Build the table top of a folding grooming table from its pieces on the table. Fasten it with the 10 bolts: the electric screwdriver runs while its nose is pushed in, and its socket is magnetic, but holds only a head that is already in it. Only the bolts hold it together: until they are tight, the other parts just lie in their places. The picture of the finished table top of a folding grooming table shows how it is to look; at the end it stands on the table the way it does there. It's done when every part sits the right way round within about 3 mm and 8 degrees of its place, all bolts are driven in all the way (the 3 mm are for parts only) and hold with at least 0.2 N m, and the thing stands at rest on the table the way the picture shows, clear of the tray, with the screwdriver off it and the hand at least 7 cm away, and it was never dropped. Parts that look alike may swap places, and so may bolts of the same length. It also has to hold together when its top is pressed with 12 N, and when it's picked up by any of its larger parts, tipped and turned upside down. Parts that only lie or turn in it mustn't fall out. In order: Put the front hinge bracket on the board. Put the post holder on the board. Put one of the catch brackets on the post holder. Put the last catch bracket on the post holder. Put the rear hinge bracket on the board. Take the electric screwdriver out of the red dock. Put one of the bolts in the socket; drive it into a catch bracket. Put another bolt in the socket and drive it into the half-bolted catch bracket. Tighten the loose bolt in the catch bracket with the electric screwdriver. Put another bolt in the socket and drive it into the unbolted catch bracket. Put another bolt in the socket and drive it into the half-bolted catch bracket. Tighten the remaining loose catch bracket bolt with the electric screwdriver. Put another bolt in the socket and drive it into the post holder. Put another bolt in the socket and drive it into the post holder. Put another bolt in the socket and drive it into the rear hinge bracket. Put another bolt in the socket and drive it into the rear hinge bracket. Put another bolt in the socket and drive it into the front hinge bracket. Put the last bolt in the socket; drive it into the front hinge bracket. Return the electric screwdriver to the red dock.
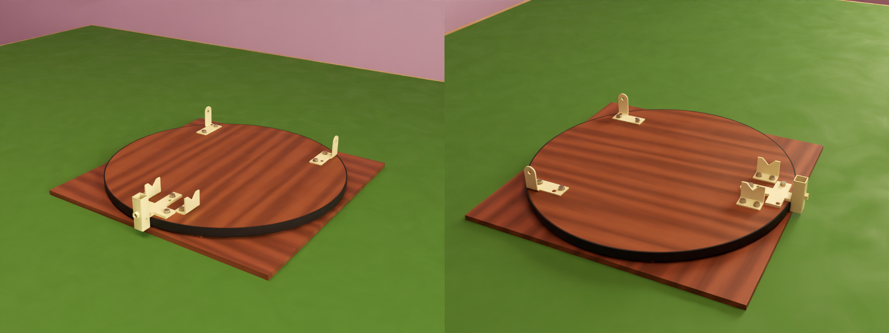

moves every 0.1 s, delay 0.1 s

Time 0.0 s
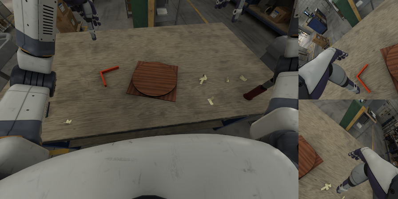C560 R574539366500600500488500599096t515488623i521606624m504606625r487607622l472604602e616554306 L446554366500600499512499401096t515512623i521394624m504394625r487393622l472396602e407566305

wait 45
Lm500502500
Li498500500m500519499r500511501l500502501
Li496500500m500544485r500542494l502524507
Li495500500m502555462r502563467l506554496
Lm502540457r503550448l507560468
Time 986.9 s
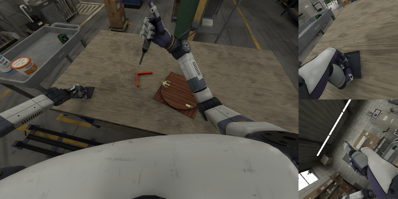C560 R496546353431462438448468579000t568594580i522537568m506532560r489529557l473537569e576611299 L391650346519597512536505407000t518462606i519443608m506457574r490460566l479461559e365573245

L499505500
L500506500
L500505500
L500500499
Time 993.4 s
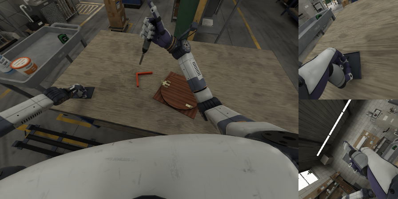C560 R496546353431462438448468579000t568594580i522537568m506532560r489529557l473537569e576611299 L391648347519597512536505407000t518460606i519447608m507456566r490458559l478459553e364573244

L501481500
L504468500500500499500
L511459501499502495500
L522463504498504490500
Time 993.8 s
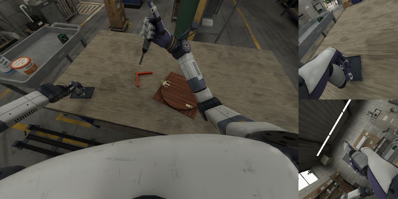C560 R496546353431462438448468579000t568594580i522537568m506532560r489529557l473537569e576611299 L392639347520597512536504407000t518460606i519447608m507456566r490458559l478459553e363570243

L536477507498507484500
L546489509497508479500
L550494510497509478500
L552495509497509477500t501497498
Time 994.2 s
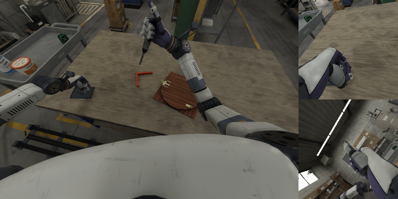C560 R496546353431462438448468579000t568594580i522537568m506532560r489529557l473537569e576611299 L409630349544590505526493404000t518460606i519447608m507456566r490458559l478459553e363568246

L550496508498509478500
L549496508498509478500e510516520
L549495509497509478500
L551494510497509477500
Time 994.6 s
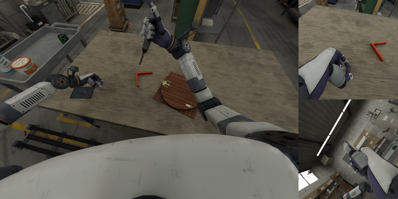C560 R496545353431462438448468579000t568594580i522537568m506532560r489529557l473537569e576611299 L431628352569572495510484402000t518460606i519447608m507456566r490458559l478459553e367575254

L552496509497509477500t500497498
L552496509497508477500
L552496508497508478500
L552495509497509478500
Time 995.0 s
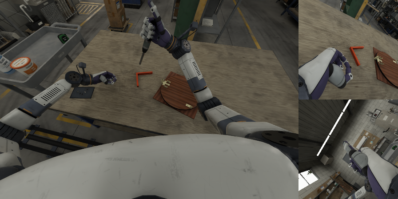C560 R496545353431462438448468579000t568594580i522537568m506532560r489529557l473537569e576611299 L453625356587546482491479403000t518460606i519447608m507456566r490458559l478459553e376586263

L549496510498508479500
L544498509498507481500
L538499507498506484500e533520518
L532498506498505487500
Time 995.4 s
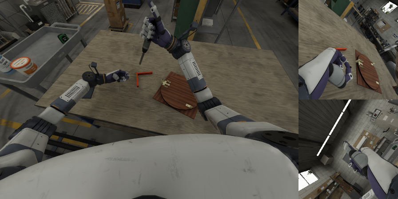C560 R496545353431462438448468579000t568594580i522537568m506532560r489529557l473537569e575611299 L472622359594519470474480406000t518460606i519447608m507456566r490458559l478459553e391600272

L525498504499504490500
L518499502499503493500
hold
L502499500500500499500
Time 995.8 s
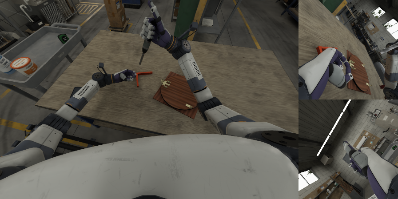C560 R496546353431462438448468579000t568594580i522537568m506532560r489529557l473537569e575611299 L482622360593506465466482408000t518460606i519447608m507456566r490458559l478459553e401605277

hold
L500500500
hold
hold
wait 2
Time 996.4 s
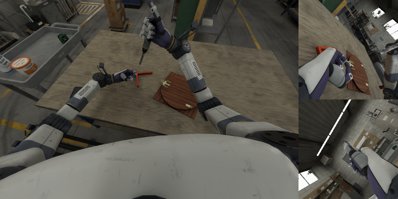C560 R496546353431462438448468579000t568594580i522537568m506532560r489529557l473537569e576611299 L482621360593506465466483407000t518460606i519448608m507456566r490458559l478459553e402605277

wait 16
Li500502499
hold
hold
hold
hold
hold
hold
hold
hold
hold
hold
hold
hold
hold
hold
Lt501496498
hold
hold
hold
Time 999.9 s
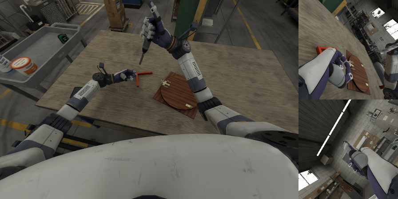C560 R496546353431462438448468579000t568594580i522537568m506532560r489529557l473537569e576611299 L482621360593506465466483407000t518460606i519447608m507456566r490458559l478459553e402605277

hold
hold
hold
hold
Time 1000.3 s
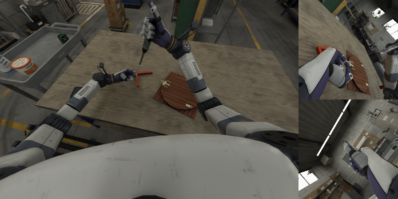C560 R496546353431462438448468579000t568594580i522537568m506532560r489529557l473537569e576611299 L482621360593506465466483407000t518460606i519447608m507456566r490458559l478459553e402605277

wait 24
R498505499500501500500 L500500500500498500500
R493515499499503500500 L500500500501495500500
R489525499498505500500 L500500499501493500500
R486529500498506500500 L500500498501493499500
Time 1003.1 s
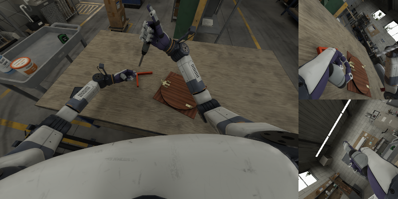C560 R494550353429461441450469581000t568594580i522537568m506532560r489529557l473537569e575612297 L482621360595506469470483406000t518460606i519447608m507456566r490458559l478459553e401606276

R487530501498507499500 L499500499500495499500
R488527501498506499500
R490522501499505500500 L500500500
R492517501499504500500
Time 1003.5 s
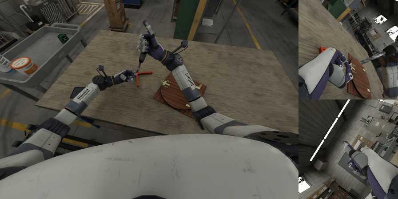C560 R489561354425459449457472586000t568594580i522537568m506532560r489529557l473537569e571618291 L482622360597505475476484404000t518460606i519447608m507456566r490458559l478459553e400607273

R495511500
hold
hold
R500499500
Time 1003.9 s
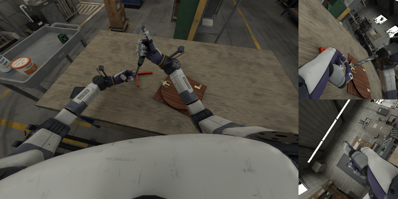C560 R487565354423459451459472587000t568594580i522537568m506532560r489529557l473537569e569620288 L482622360597505474476484404000t518460606i519447608m507456566r490458559l478459553e400607272

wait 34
L500498500
L500496501
L500495501
L501496500
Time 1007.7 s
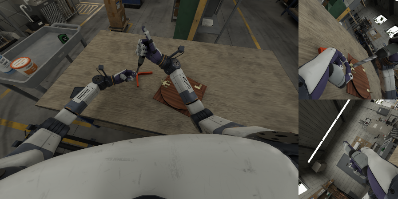C560 R487565354423459451459472587000t568594580i522537568m506532560r489529557l473537569e569620288 L482621360597505474476484404000t518460606i519447608m507456566r490458559l478459553e400607273

hold
L500499500
L500499500
hold
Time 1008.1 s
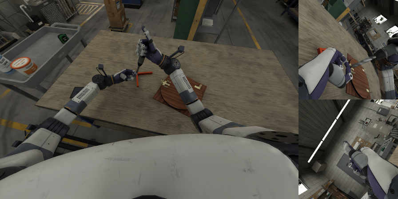C560 R487565354423459451459472587000t568594580i522537568m506532560r489529557l473537569e569620288 L482620360597505474476484404000t518460606i519447608m507456566r490458559l478459553e399607273

hold
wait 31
Lt500496497
hold
hold
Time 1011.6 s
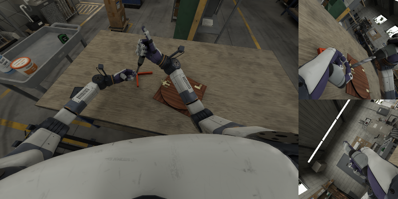C560 R487565354423459451459472587000t568594580i522537568m506532560r489529557l473537569e569620288 L482620360597505474476484404000t518460606i519447608m507456566r490458559l478459553e399607273

hold
hold
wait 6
Lt501497498
hold
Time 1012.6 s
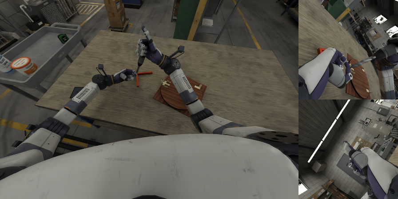C560 R487565354423459451459472587000t568594580i522537568m506532560r489529557l473537569e569620288 L482620360597505474476484404000t517460606i519447608m507456566r490458559l478459553e399607273

L501499500
L501498500
hold
L500498499
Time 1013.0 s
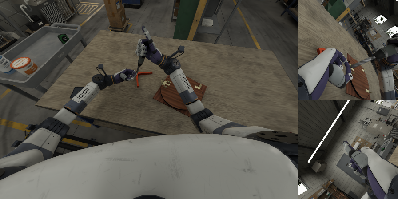C560 R487565354423459451459472587000t568594580i522537568m506532560r489529557l473537569e569620288 L483619360597505474476484404000t518460606i519447608m507456566r490458559l478459553e399606273

hold
L500499500
L501499500
hold
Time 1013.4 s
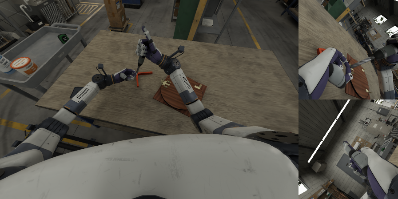C560 R487565354423459451459472587000t568594580i522537568m506532560r489529557l473537569e569620288 L482619360597505474476484404000t518460606i519447608m507456566r490458559l478459553e399606273

hold
L500499500
hold
hold
Ri501500496
hold
hold
hold
Ri500501496
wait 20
Li500501499
Lt500499500i500501500
Lt500501500i500499500
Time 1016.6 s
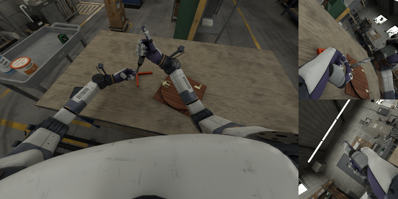C560 R487565354423459451459472587000t568594580i522537567m506532560r489529557l473537569e569620288 L483618360597505474476484404000t518460606i519447608m507456566r490458559l478459553e399606273

Lt500504500i500496500
Lt500504500
hold
Li499498500m500501504r500500502l500500502
Lm500500506l500500503
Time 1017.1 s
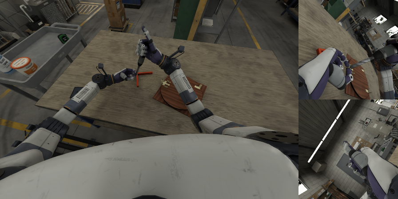C560 R487565354423459451459472587000t568594580i522537567m506532560r489529557l473537569e569620288 L483618361597505474476484404000t518464606i519443608m507456566r490458559l478459553e399606273

Lm500500506l500500503
Lm500500504r500500502l500500503
L499500500
L494500501m500500502r499500502
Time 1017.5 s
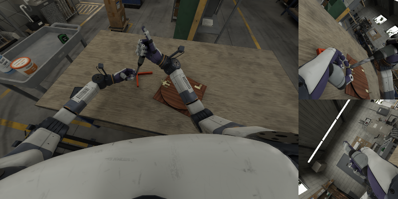C560 R487565354423459451459472587000t568594580i522537567m506532560r489529557l473537569e569620288 L483618360597505474476484404000t518464606i518442608m507457573r490458562l478460557e399606273

L487500502r499500502l500500501
L479502504
R502500500500501499500 L478502505501500502500r500500502
R511504503500503497500 L490498504502498508500l501501501
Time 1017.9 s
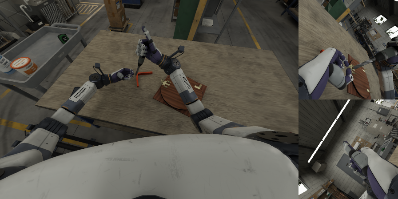C560 R487565354423459451459472587000t568594580i522537567m506532560r489529557l473537569e569620288 L477619362597506475476484404000t518464606i518442608m507457574r489458564l478460558e398606273

R523508506500506494500e526497495 L506492502503497516500i500501500r501502502e480476507
R536513509501509491500 L519487501504496523500r500501501
R542515511501511489500 L523485502504495527500r500501501
R541516512500511489500 L523485501504495527500t500499500
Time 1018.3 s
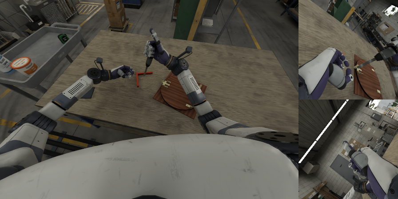C560 R497570357415466459466476591000t568594580i522537567m506532560r489529557l473537569e578620286 L480617363593530479484483403000t518464606i518442608m507456574r490460566l479461559e391597276

R538515512500510490500 L521485500505495526500
R537517512500510490500e533491489 L522486499505495527500t500499499i500502499r500500499e501447532
R540518512500511490500 L524486501505494529500t500498499i501503499m500500497r500500497l500500498
R540518512500510490500 L524485503505494529500
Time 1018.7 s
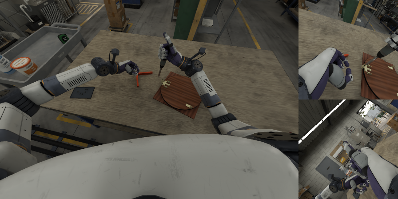C560 R513577363406479473477481595000t568594580i522537567m506532560r489529557l473537569e592617280 L488613363576564489497486401000t518463606i519443608m507456574r490460566l479461559e387575288

R536517510500509491500 L523488503505494527500i500502499m500500497r500500497l501500497
R524519507500507493500 L520490502505495524500t500501501i499498501m499500502r500500502l500500502
R511522503 L518491501504495520500t500501501m499500503r500500503e531481526
R502520501500501498500 L515493501503496516500i500498501m500500502r500500502l500500502
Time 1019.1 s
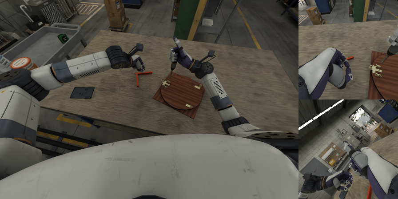C560 R526586367402489484486483598000t568594580i522537567m506532560r489529557l473537569e600614275 L496608365549587500508495400000t518462606i519444608m506457572r490460564l479461558e398566300

R500515500 L512494501502497514500m500500501r500500501
R500509500 L507497500501498509500
L503498500
hold
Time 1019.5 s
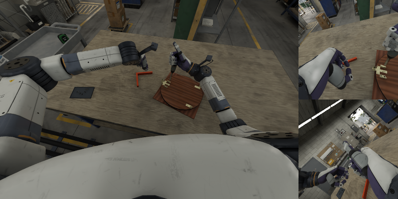C560 R526591367402490485486483598000t568594580i522537567m506532560r489529557l473537569e599616273 L499607365534594504513500401000t518463606i519443608m506457574r490460566l479461559e407560307

hold
hold
hold
hold
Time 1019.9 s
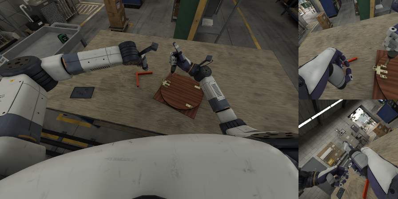C560 R526591367402490484486484598000t568594580i522537567m506532560r489529557l473537569e599616273 L499607365534594504513499401000t518463606i519443608m506457574r490460566l479461559e408560307

hold
hold
hold
hold
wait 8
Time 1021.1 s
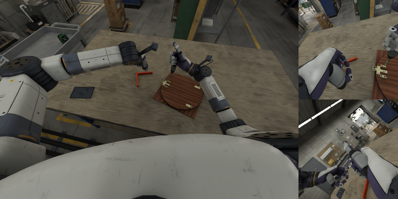C560 R526591367402490484486484598000t568594580i522537567m506532560r489529557l473537569e599616273 L499607365534594504513499401000t518463606i519443608m506457574r490460566l479461559e408560307

hold
hold
hold
hold
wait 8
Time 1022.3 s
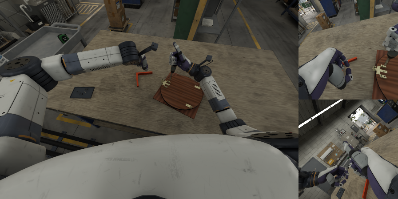C560 R526591367402490484486484598000t568594580i522537567m506532560r489529557l473537569e599616273 L499607365534594504513499401000t518463606i519443608m506457574r490460566l479461559e408560307

hold
hold
hold
hold
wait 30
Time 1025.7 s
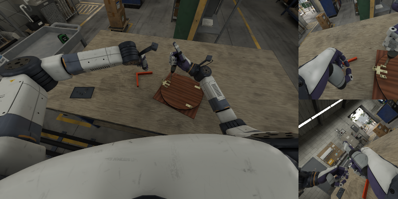C560 R526591367402490484486484598000t568594580i522537567m506532560r489529557l473537569e599616273 L499607365534594504513499401000t518463606i519443608m506457574r490460566l479461559e408560307

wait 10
R499500499
R499502498
R499503498
R500503498
R500503499
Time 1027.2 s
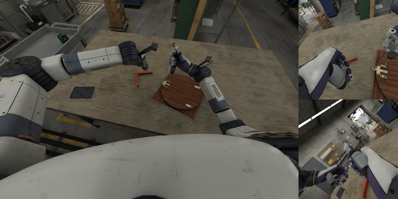C560 R526592367402490484486483598000t568594580i522537567m506532560r489529557l473537569e598616273 L499607365534594504513499401000t518463606i519443608m506457574r490460566l479461559e408560307

R501503499
hold
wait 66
R500500499
R500501499
